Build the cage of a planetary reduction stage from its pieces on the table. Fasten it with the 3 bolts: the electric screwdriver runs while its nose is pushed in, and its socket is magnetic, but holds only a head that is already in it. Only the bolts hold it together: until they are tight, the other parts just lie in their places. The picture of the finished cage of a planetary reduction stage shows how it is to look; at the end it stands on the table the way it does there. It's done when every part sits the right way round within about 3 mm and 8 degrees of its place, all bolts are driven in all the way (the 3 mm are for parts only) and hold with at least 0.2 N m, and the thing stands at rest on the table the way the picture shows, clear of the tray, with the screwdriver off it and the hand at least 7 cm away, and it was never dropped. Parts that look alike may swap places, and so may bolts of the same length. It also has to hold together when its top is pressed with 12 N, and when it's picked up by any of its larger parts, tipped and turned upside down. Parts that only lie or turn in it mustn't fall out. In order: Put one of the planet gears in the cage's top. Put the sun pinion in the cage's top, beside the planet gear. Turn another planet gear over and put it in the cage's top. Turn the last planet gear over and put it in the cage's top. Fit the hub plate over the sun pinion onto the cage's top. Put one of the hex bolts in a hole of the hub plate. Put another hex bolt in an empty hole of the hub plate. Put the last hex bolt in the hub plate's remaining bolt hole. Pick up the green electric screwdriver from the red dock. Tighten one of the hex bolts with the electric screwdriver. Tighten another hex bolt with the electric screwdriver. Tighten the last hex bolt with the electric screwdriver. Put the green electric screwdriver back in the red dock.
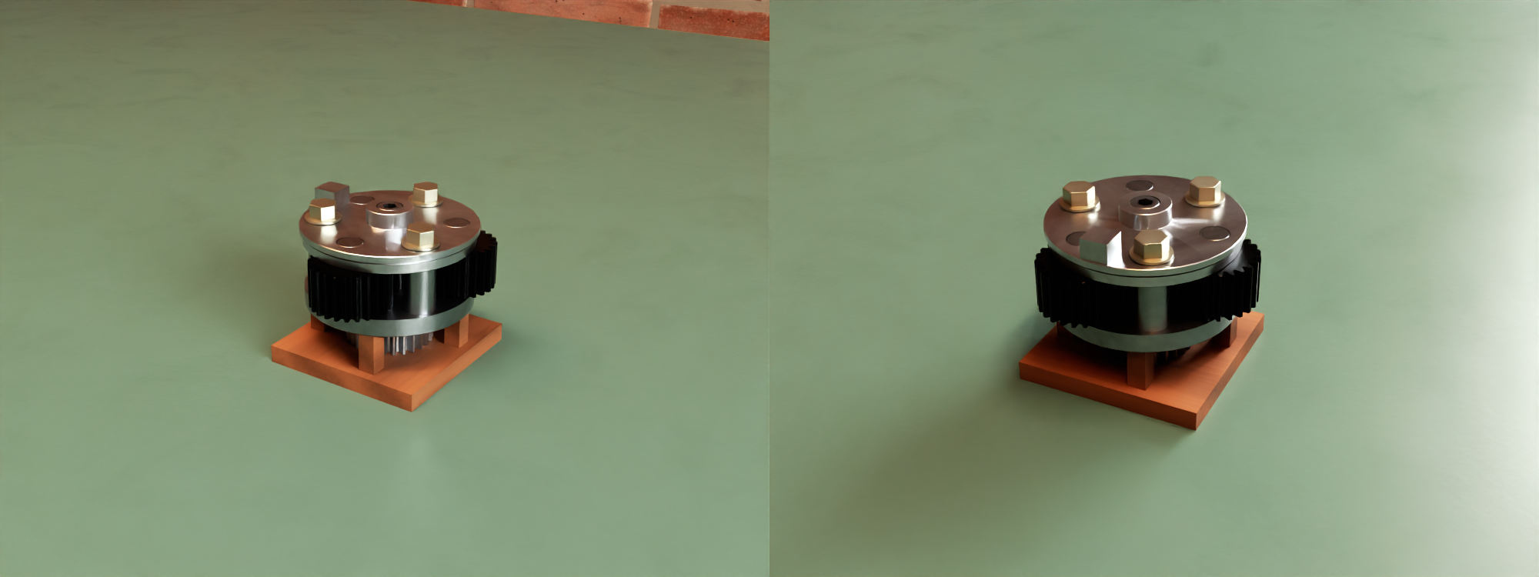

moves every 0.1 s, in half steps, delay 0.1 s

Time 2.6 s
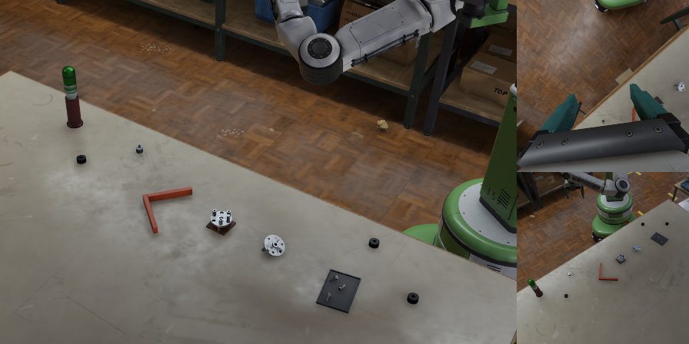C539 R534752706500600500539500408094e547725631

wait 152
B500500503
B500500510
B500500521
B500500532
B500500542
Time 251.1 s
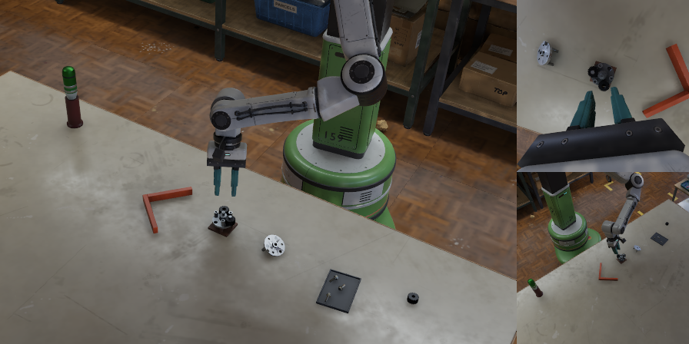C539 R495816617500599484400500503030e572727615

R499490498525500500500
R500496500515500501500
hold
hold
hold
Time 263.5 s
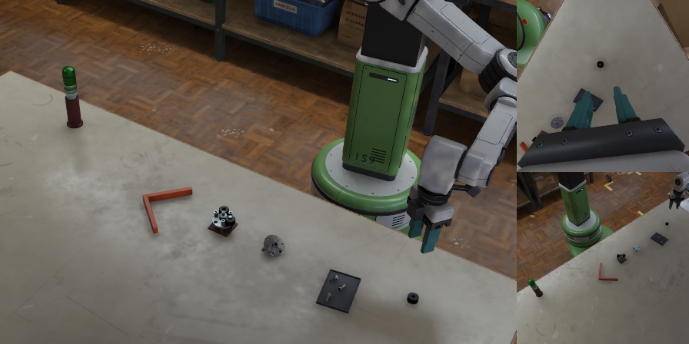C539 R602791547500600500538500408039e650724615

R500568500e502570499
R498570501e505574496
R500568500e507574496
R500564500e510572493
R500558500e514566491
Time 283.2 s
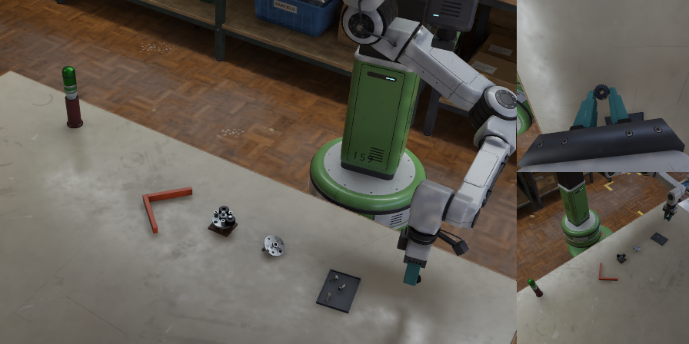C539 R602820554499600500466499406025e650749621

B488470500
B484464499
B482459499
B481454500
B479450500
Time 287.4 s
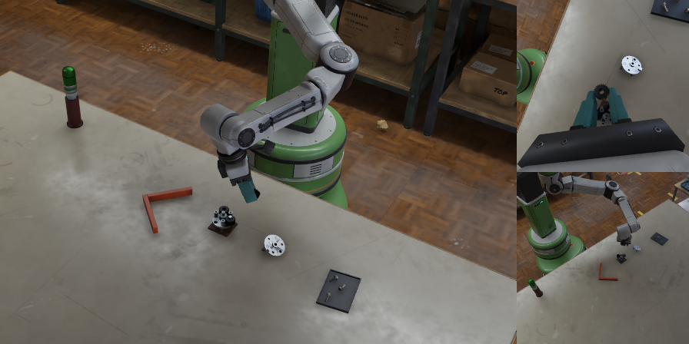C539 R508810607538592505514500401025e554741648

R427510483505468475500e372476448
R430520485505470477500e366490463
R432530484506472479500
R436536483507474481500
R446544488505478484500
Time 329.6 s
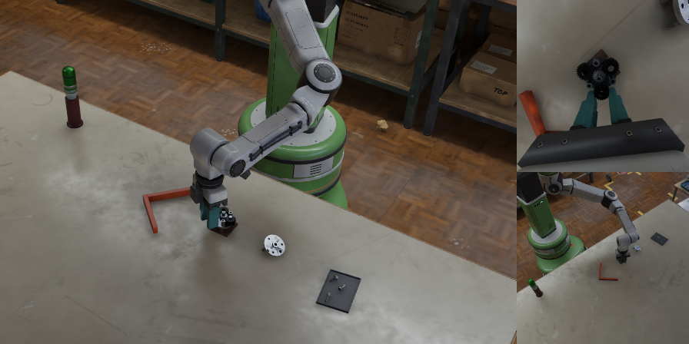C539 R485829604500600499549499413024e550754652

R467488481
R463498476
R463516476
R469530481
R477534486
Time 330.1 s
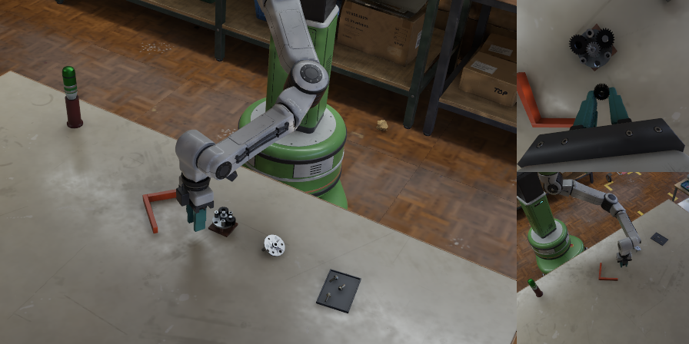C539 R475831598500600500549500413024e539755648

R487530492
R495520497
R499512498
hold
hold
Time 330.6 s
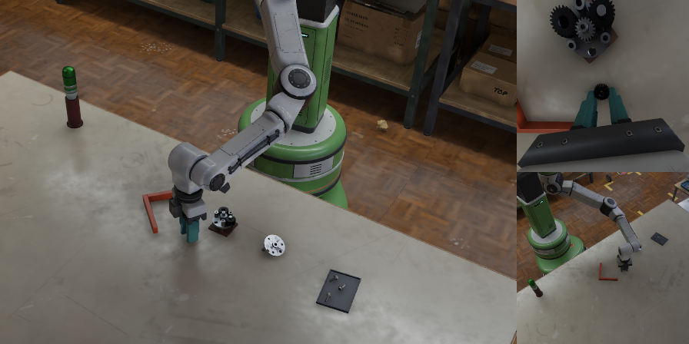C539 R474836597500600499549499413024e535757648

hold
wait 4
R500500500501498502500
R500502500
R500504500
R500504500
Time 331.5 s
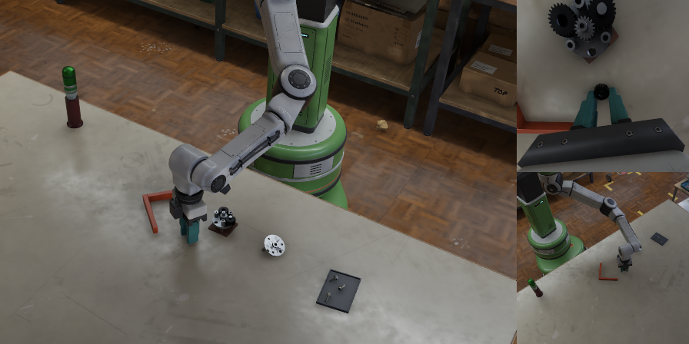C539 R474836597499600500550500413024e535757648

R500504500
R500504500
R500498500
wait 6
R501500502502500499515
R501500502502500499511
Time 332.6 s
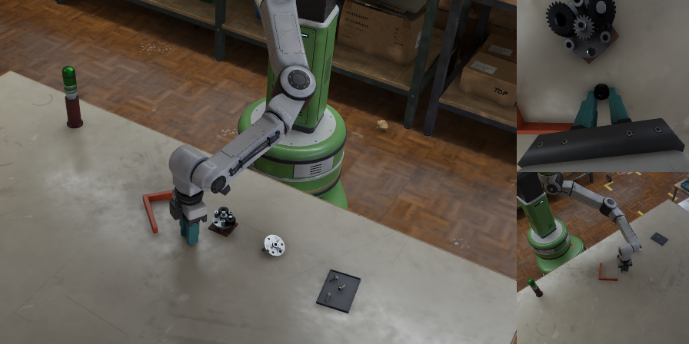C539 R474837596499600500550500413024e535757648

hold
hold
hold
hold
hold
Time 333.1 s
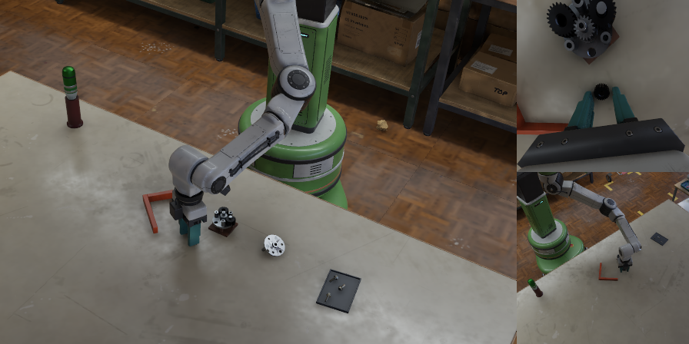C539 R474837597500600500550501413035e535757648

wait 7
R500498500500498500503
R500498500500492500500
R501496497500480500500
R503498497500462500500
R503498497500448500496
R503498497500436500500
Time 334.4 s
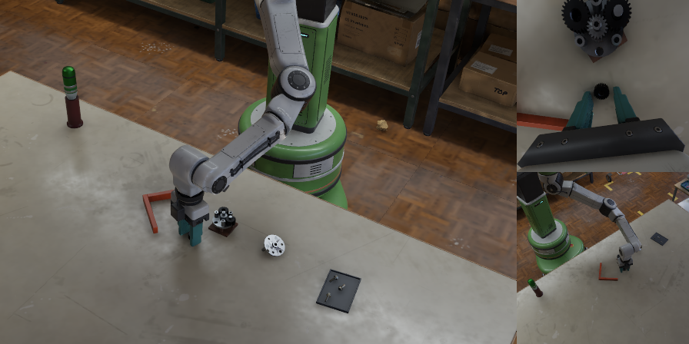C539 R474836596499600500570501428038e535758649

R503498497500428500500
R506500498499424498500e501506504
R506500498499424498500
R508498498500424500500
R506500500500424500500
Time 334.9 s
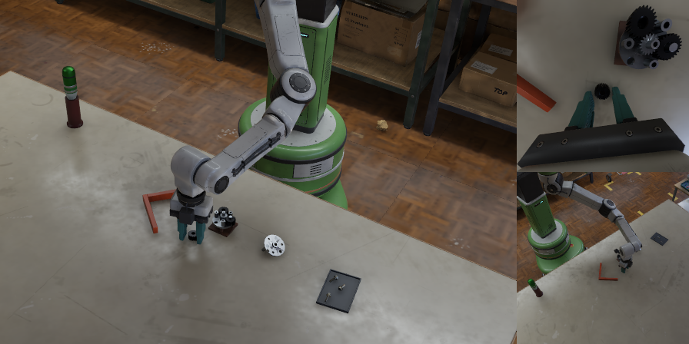C539 R476836595500600500599500488034e535761650

R507500502500426500500e506508506
R505500503500426500500
R507498502500426500500
R505500503500428500500
R505502503500440500500
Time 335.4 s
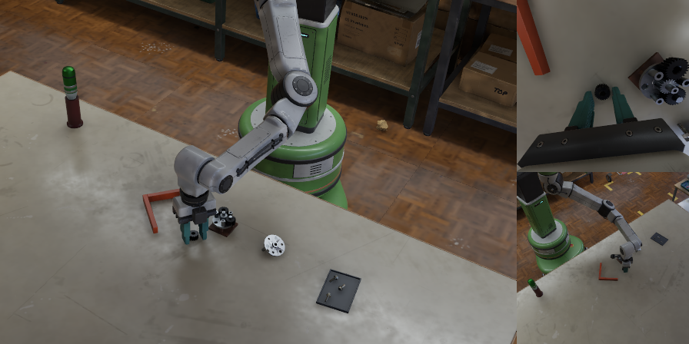C539 R477836596499600500585500552034e536764653

R503502503500456500500e504506505
R501502504500474500500
R501502502500486500500
hold
hold
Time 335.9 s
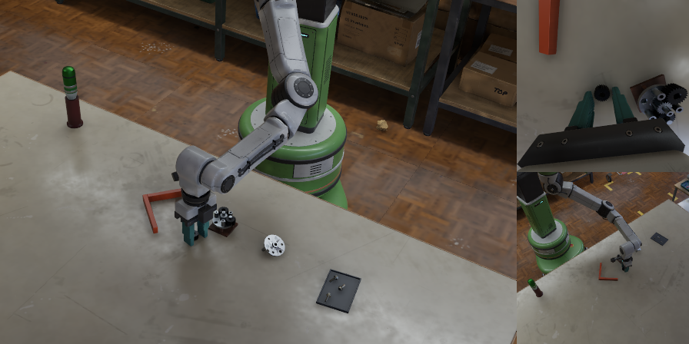C539 R478837596499600500571500571034e537765653

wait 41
R500500500500500500466
hold
hold
hold
hold
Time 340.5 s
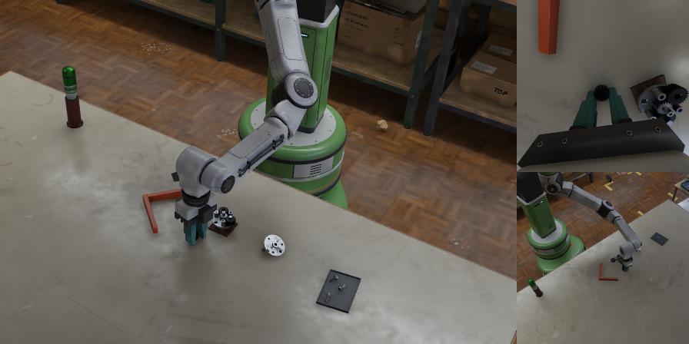C539 R478837596499600500571500570025e537765653

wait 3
R500496500
R500490500
R500482500500506500500
R503474501500516500500
R503470503500530500500
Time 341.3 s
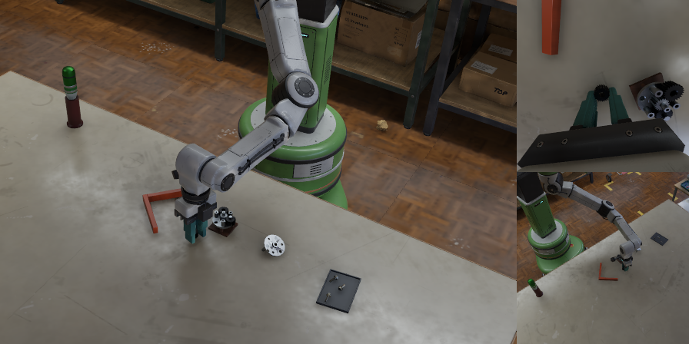C539 R478834596499600500575500567025e538764653

R504472505500546500500
R506478506500558500500e517480493
R506482506500566500500
R506482504500568500500
R504482507500570500500
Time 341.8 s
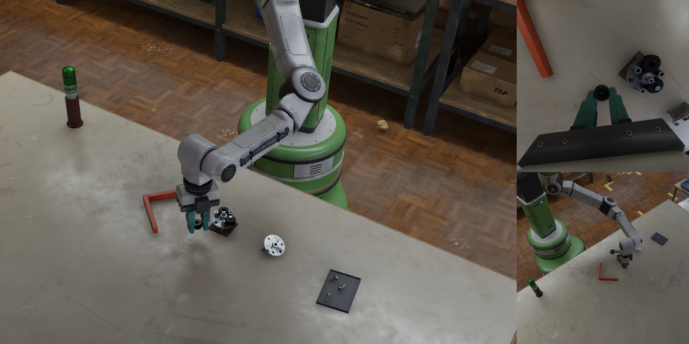C539 R479828598499600500598501521025e542760652

R504482507500570500500
R504482507500570500500e512478492
R504484505500570500500
R506484504500570500500
R506486506502570499500
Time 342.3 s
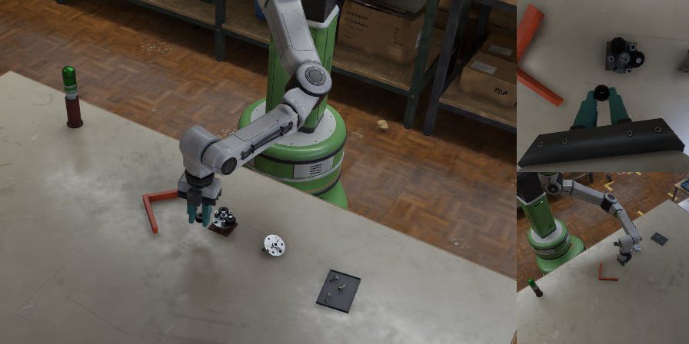C539 R480824599499600500591500458025e545755650

R506486506502570499500e511480494
R504488507500566500500
R507496508500558500500
R506504506500546500500
R508516504500530500500
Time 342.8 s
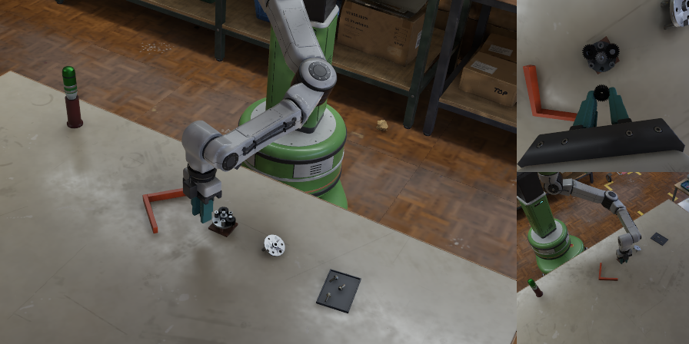C539 R482823601500600500553500415025e547752650

R505520503500516500500
R505518503
R503512501
R501506502
hold
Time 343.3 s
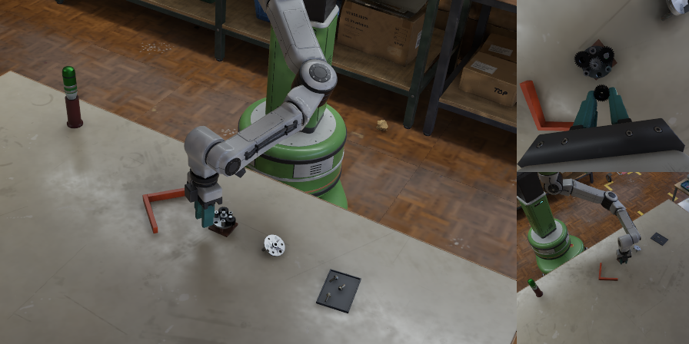C539 R483827601500600500550500413025e548754651

hold
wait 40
R503500501
R505502503500502500500
R510506505500504500500
R513508508500506500500e514498506
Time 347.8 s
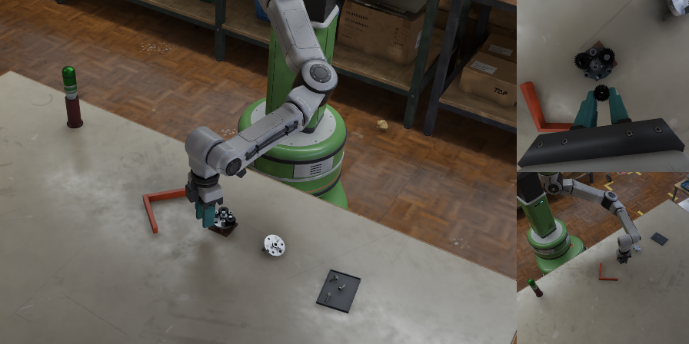C539 R484827602500600500549500413025e548755651

R518510511500506500500
R518508509500504500500
R513508508500504500500
R506504506
R505502503
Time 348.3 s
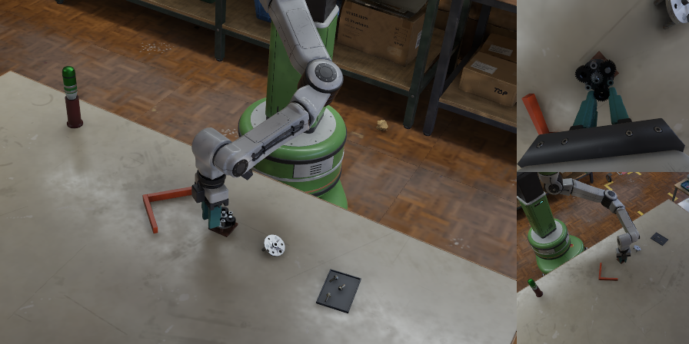C539 R487829604500600500545500411025e552755653

R502500499
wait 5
R501500502
R501502502
R500504500
R500504500
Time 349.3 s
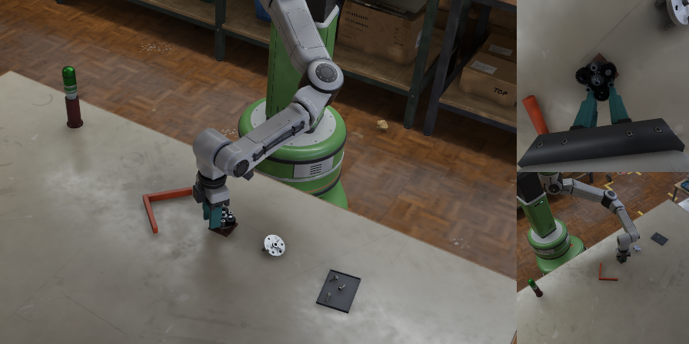C539 R487830604500600500545500411025e552755653

R500504500
R500504500
R500504500
R500498500
hold
hold
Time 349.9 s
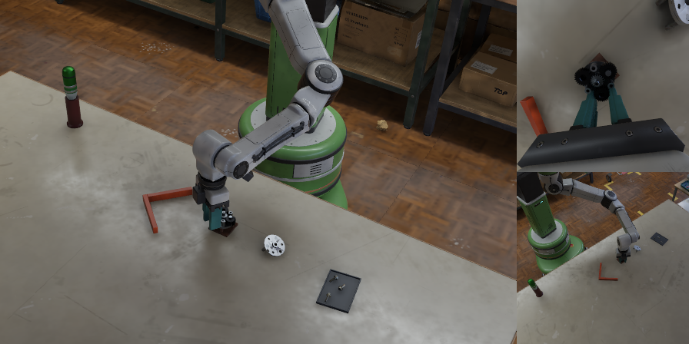C539 R487831604500600500545500411025e552756653

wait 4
R501500502498498501515
R501500502498498501506
R500500500500500500500
hold
hold
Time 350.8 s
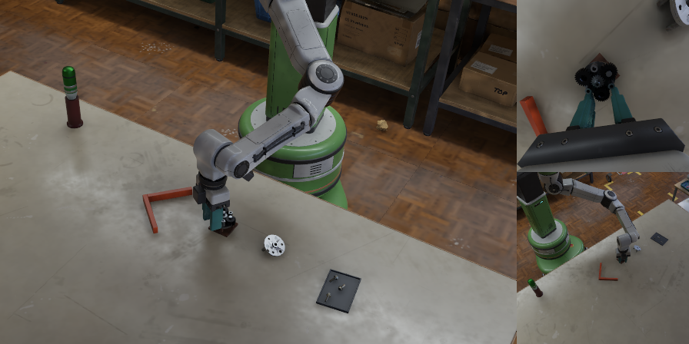C539 R487831604500600500546500411040e552756654

hold
hold
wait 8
R500494500
R500486500
R500472500500502500500
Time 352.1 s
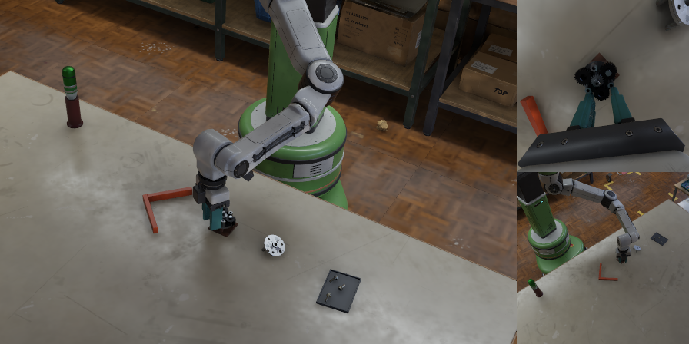C539 R487830604500600500545500411031e552755653

R498462501500506500540
R499462503500518500540
R502468506500532500540
R507478508500548500540
R511490513500562500540e516480499
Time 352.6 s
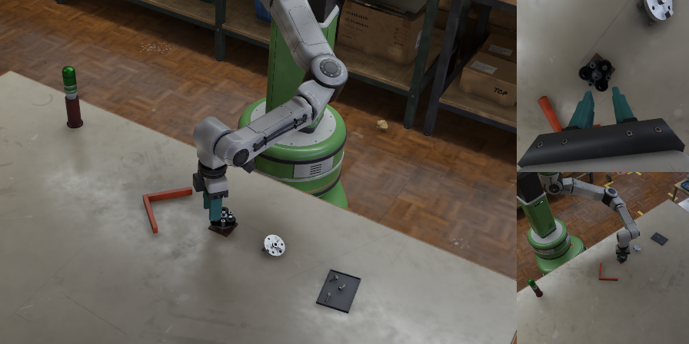C539 R488821605500600500519500402048e555751653

R511498515500570500500
R511500515500572500500
R509502516500568500500
R511502513500562500500
R510502512500548500500
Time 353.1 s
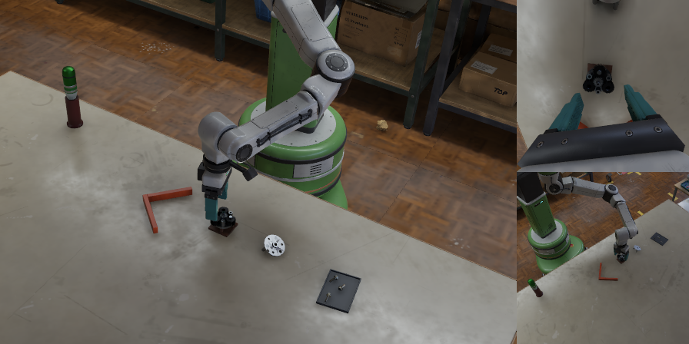C539 R491822609500600500460499408075e559748653

R505502509500532500500
R501500504500518500500
R501500502
hold
hold
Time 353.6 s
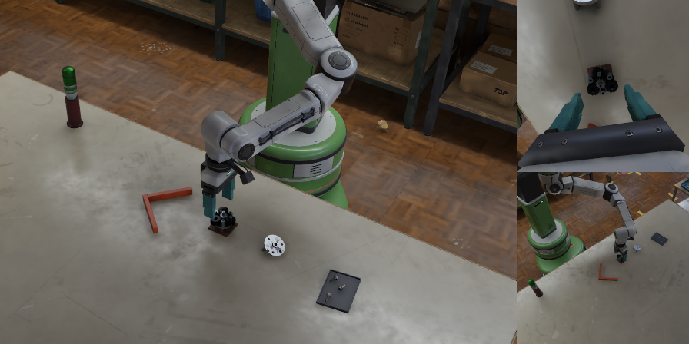C539 R491822610500600500450499413075e560747654

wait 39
R500500500
R500506500e499496498
R500514500
R501524502
R499528503
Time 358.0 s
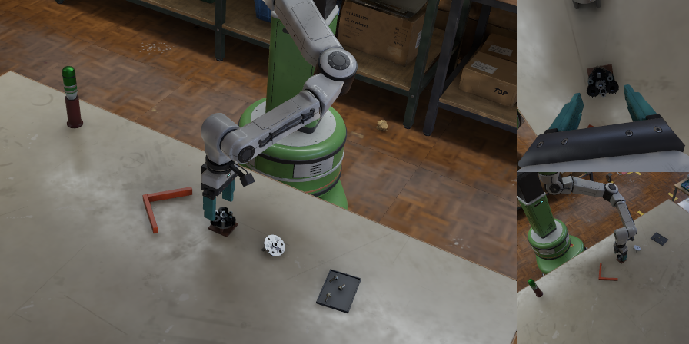C539 R491825610500600500450499413075e560748654

R498528501
R500524500
R502516499
R500508500
hold
